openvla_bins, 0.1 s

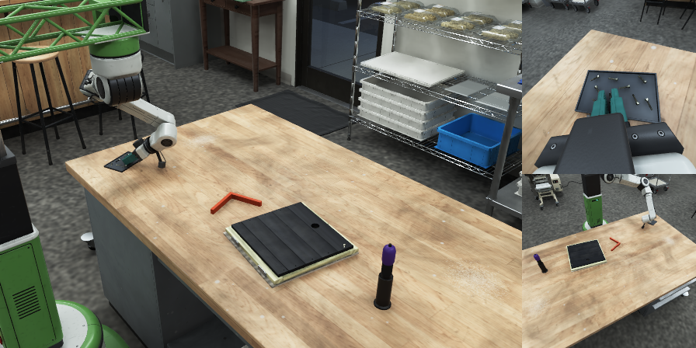R -542 -57 2257, -80 41 45, 23 -49 84, 11. Base. Camera 1077, -1 -87 -49

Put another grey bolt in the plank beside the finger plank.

128 128 128 128 128 128 0 128 128 128
